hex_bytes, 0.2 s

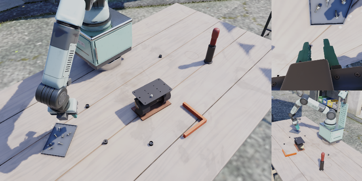R -267 729 594, -1 92 39, -100 0 -3, 30. Camera 814, 0 71 71, 100 1 0

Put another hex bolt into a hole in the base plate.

82E93684879890C6D3AD6
